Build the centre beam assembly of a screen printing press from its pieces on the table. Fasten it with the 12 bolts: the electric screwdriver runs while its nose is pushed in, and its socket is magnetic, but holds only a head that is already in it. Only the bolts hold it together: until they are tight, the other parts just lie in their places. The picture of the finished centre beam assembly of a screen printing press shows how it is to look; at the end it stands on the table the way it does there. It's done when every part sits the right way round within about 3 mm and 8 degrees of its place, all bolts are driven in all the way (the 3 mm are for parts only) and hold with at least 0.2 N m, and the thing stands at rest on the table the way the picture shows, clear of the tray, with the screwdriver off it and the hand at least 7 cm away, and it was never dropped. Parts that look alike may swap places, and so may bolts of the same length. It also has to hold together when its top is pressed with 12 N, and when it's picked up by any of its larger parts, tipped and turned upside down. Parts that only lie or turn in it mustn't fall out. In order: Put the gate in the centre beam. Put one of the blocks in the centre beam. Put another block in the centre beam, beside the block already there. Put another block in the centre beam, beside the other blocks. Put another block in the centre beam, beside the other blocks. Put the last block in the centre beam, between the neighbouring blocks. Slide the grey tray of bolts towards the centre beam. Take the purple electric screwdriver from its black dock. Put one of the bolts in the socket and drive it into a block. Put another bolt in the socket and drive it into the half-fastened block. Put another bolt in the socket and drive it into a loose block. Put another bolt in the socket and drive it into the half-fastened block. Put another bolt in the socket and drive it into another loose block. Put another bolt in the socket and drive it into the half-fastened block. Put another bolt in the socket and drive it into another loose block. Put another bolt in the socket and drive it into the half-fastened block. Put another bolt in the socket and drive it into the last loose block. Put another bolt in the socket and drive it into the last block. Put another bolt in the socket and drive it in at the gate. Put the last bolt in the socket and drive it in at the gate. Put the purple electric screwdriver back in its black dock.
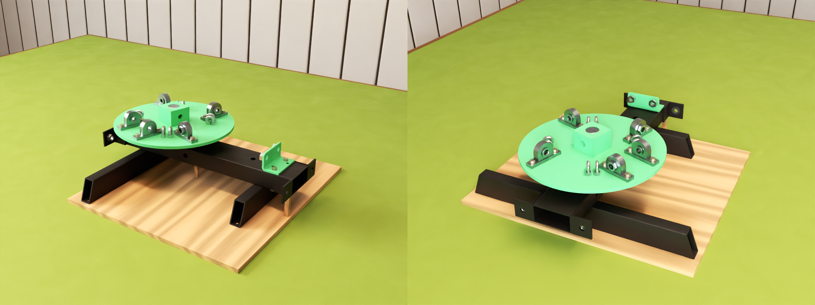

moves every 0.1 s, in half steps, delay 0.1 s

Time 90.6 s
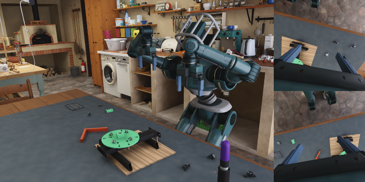C516 R512564588498600498563499422110e493544654 L555580506500600498562498421110e623558509

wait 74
R500496500 L500496500
R500486500e500486500 L500486500e500486500
R500472500e500472500 L500472500e500472500
R500460500e499458501 L500460500e501458499
R500450500e499448501 L500450500e501448499
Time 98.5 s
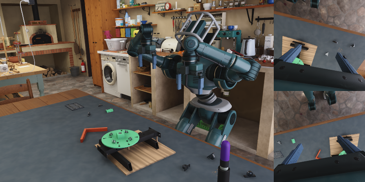C516 R512561588498600498563499422110e493541654 L555577506500600498562498421110e623555509

R500440500e499438501 L500440500e501438499
R500434500e497432500 L500434500e501432499
R500432500e494430500 L500432500e500430497
R500432500e490428499 L500432500e500430494
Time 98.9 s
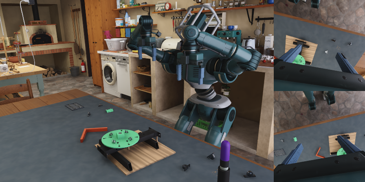C516 R512549588498600498563499422110e494529654 L555565506500600498562498421110e623543510

R500434500e486428498 L500434500e501432490
R501440499e483430498 L500440500e501438487
R501450499e480440498 L500450500e502446486
R500462500e477450498 L500462500e502456483
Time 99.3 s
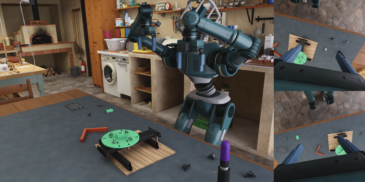C516 R512535588498600497563499422110e496516654 L555551506500600498562498421110e622529511

R500474500e476464500 L500474500e502470483
Re479478500 Le502484486
hold
hold
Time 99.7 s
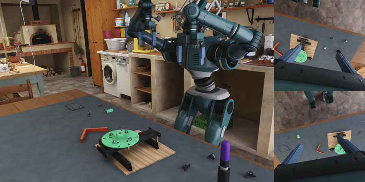C516 R513529588498600497563499422110e494509654 L555545506500600498562498421110e623523510

hold
hold
hold
hold
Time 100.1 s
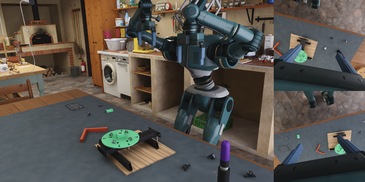C516 R512529588498600498563499422110e493509654 L555545506500600498562498421110e623523510

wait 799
B506500500
B517500500
B532500500
B546500500
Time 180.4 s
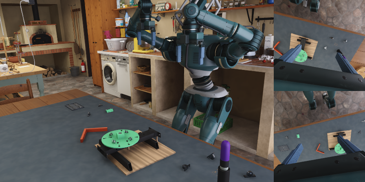C516 R511529587498600497563499422110e491509653 L554545505500600498562498421110e621523508

B556500501
B561500501
R499500499 L499500499 B563500501
B560500500
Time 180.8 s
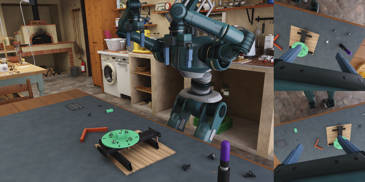C516 R494529572498600497563499422110e474509639 L537545491500600498562498422110e604523494

B554500500
B543500500
B530500501
B516500500
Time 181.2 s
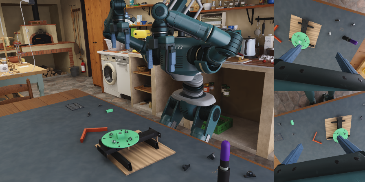C516 R475530557498600498563499422110e457509624 L518546476501600498562498422110e586523480

hold
hold
hold
hold
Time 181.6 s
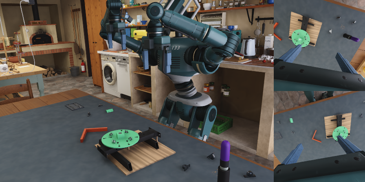C516 R473529555498600498563499422110e453509622 L516545474501600498562498422110e583523477

hold
hold
hold
hold
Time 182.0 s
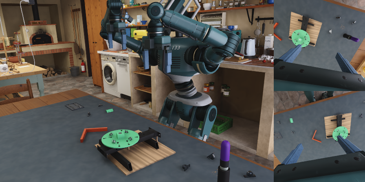C516 R473529555498600498563499422110e454509622 L516545474500600498562498422110e583523478

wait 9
L499502501500500500460
L493512505499502501460
L485526508500504503460e501498501
L472544513499508504460e501494501
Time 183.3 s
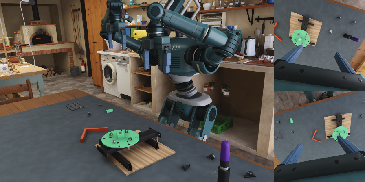C516 R473529555498600498563499422110e454509622 L515546474500600498562498421098e583523477

L461558519497512506460e496496502
L450574522497514506468
L443584524499516507500
L440586524498516509500
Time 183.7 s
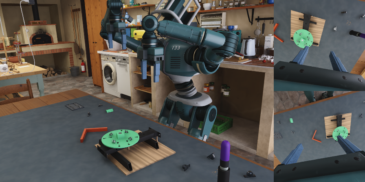C516 R473529555498600498563499422110e454509622 L508558478497600497555499417062e582523477

L444586525496516510500
L445588528496516510500e470528500
L445590528498516509500
L442588528496516507500
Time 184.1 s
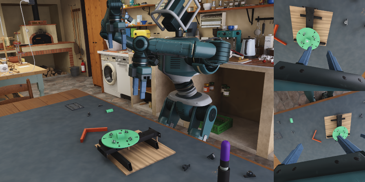C516 R473529555498600498563499422110e454509622 L495576483490599495545500411048e575530477

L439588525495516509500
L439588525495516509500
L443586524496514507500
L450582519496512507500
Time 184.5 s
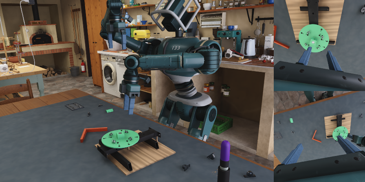C516 R473529555498600498563499422110e454509622 L483595489484599494534500406048e565538478

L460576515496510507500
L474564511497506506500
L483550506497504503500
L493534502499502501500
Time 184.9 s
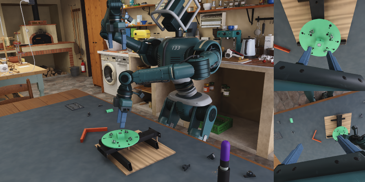C516 R473529555498600498563499422110e454509622 L474611492480598493528499404048e558546481

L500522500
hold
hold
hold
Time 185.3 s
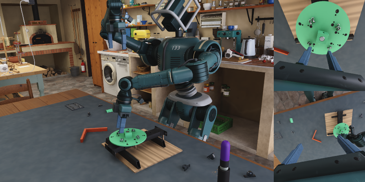C516 R473529555498600498563499422110e454509622 L473616493479598493527498404048e557549482

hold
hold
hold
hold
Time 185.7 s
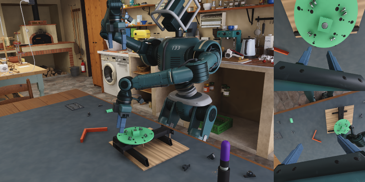C516 R473529555498600498563499422110e454509622 L473616493479598493527498404048e557549482

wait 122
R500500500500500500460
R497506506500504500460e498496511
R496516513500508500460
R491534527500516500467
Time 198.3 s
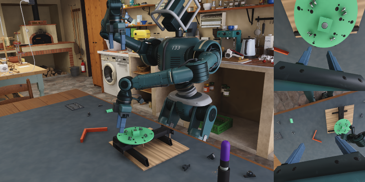C516 R472530556498600498562499421092e453509622 L473616493479598493527498404048e557549482

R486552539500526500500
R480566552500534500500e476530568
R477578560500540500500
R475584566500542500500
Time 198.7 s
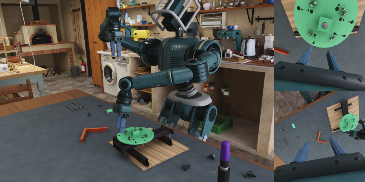C516 R469542565497600498545499410064e449513632 L473616493479598493527498404048e557549482

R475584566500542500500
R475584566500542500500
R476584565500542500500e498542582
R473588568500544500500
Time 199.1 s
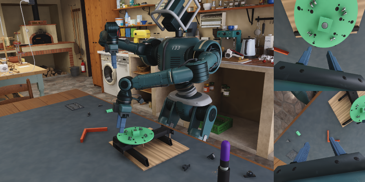C516 R463560579496600499515499401064e446523649 L473616493479598493527498404048e557549482

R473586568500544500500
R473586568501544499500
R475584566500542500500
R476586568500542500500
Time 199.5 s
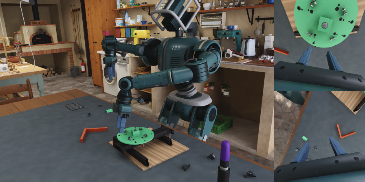C516 R457578593497600500483499401064e448533667 L473616493479598493527498404048e557549482

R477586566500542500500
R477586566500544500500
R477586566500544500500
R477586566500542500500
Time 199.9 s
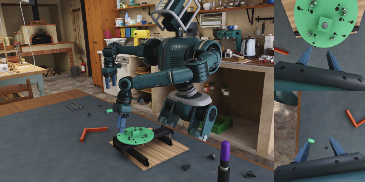C516 R452596608497600501453499412064e455542682 L473616493479598493527498404048e557549482

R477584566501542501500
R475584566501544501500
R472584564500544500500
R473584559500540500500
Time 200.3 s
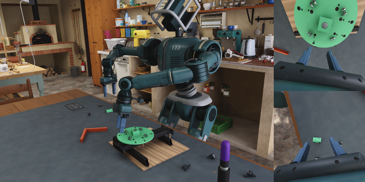C516 R446614622497600502428500430064e463547694 L473616493479598493527498404048e557549482

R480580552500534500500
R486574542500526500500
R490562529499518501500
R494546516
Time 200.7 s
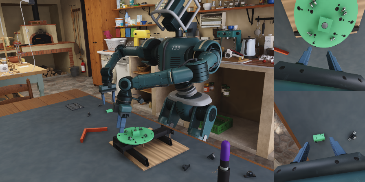C516 R442631632498600503414500448064e468548698 L473616493479598493527498404048e557549482

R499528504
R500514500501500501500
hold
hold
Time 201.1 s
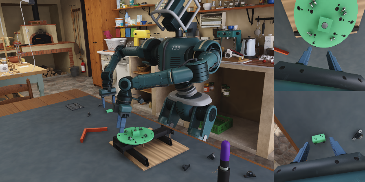C516 R442636634497600503413499451064e467548697 L473616493479598493527498404048e557549482

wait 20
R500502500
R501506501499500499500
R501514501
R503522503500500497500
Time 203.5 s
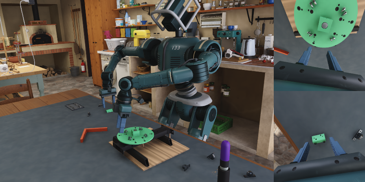C516 R442636634497600503413499450064e467548697 L473616493479598493527498404048e557549482

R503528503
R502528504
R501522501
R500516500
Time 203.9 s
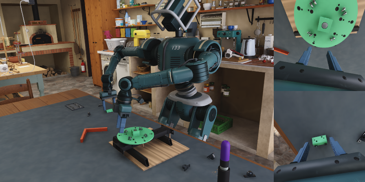C516 R442642634499600503413500450064e465549696 L473616493479598493527498404048e557549482

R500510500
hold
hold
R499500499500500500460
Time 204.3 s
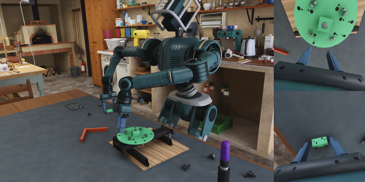C516 R442644634499600503413500450064e465550695 L473616493479598493527498404048e557549482

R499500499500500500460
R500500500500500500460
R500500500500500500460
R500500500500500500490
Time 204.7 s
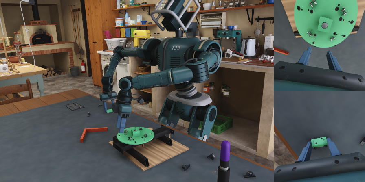C516 R442644634499600503413500450047e464550695 L473616493479598493527498404048e557549482

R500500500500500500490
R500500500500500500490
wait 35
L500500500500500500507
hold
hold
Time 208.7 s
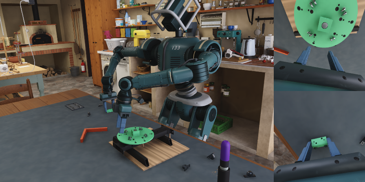C516 R442644634499600503413500451047e464550695 L473616493479598493527498404055e557549482

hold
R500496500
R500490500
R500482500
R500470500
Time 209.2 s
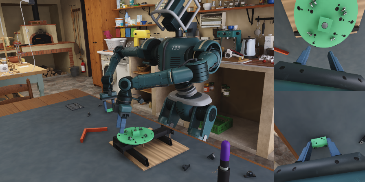C516 R442643634499600503413500450047e465550695 L473616493479598493527498404055e557549482

R501458496499506499500 L501498501503498500500
R505450483496516496500 L503496506507490504500
R511448470492528490500 L505492510516480506500
R519446452489544485500 L509488517524470509500
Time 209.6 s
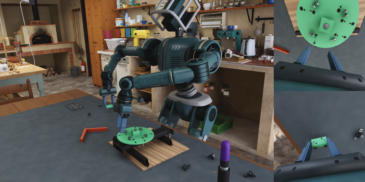C516 R443634632501600500410501457047e467548697 L474615493478597495531502405055e558549481

R523450440488556481500 L512482522533460511500
R527456429486566477500 L515478528540450512500
R528464422486570474500 L517474529546446509500
R527468417487570469500e473496473 L517472532550446508500e550508486
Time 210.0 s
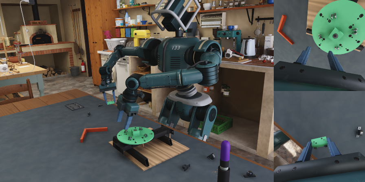C516 R448624620513599489401513498047e466548696 L477612498469594511557528423055e566551478

R530472414491570465500 L517472532553448505500
R533476414493570464500 L517472532552450502500
R534480415495568461500e469498463 L518474530554452498500
R534478412498566458500 L520468532558452496500
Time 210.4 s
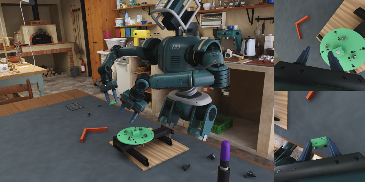C516 R455619603527592472418537543047e460548689 L480606505459585532578551464055e576553476

R530476411499566456500 L521468530559454492500
R530476414502564453500 L520470529559458489500
R529474415505560450500e472500453 L518470530560462487500
R529474415506558449500 L518470530563464484500
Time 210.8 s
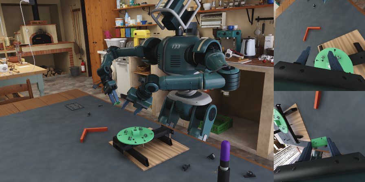C516 R463615585540581457462557573047e453548680 L485599511451571550585550514055e586556475

R530474414509558446500 L518470528563466482500
R530472414509554443500e475506447 L518474528563472479500
R530468414510550442500 L514474529560476479500e524518500
R526468415514548440500 L508480529550482481500
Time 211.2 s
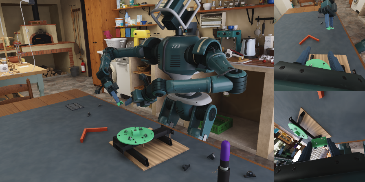C516 R470609567550566444517556581047e448549669 L489594518445551566583522551055e593559475

R527470417514544437500 L499486531536486487500
R529474415516542436500 L490502534522492491500
R528474420516538438500 L484508532513496495500
R524474427516532444500 L484510526
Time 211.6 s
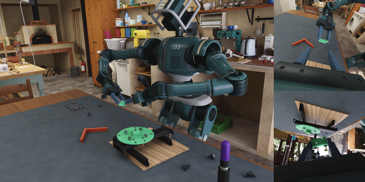C516 R476602549557549434562528573047e444551657 L488591524444540572579502561055e594562475

R517480443512524454500 L488508519
R514486461508516467500 L491504510
R509492478505510480500
R504496490
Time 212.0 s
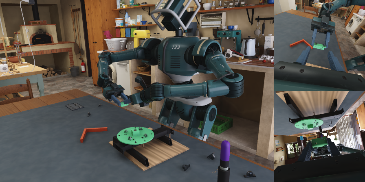C516 R480598538559537428577501564047e443555648 L486593528443539572579500561055e591563476

L500500500
hold
R500500500500500500500
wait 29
L499502501
L495504506
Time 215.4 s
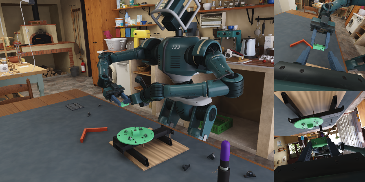C516 R480597537559536428578499563047e443555647 L485593528443539572579501561055e591563476

L491506510
L485506516501500501500
L484508518
L484508518
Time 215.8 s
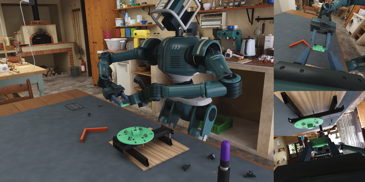C516 R480597537559536428578499563047e443555647 L484594530443539573579501561055e589564476

L487508515
L489506515
L491506510
L495504506
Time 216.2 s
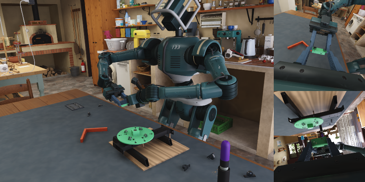C516 R480597537559536428578499563047e443555647 L481595533443538573579501561055e585565477

L497502503
hold
L500500500501500499460
L500500500501500499460
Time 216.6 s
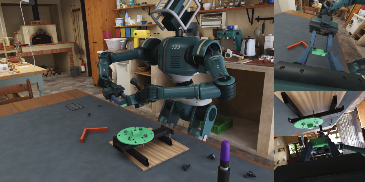C516 R480597537559536428578499563047e443555647 L480596534443538573579501561055e584566477

L500500500500500500460
R501500501 L500500500500500500490
L500500500500500500490
L499500499500500500490
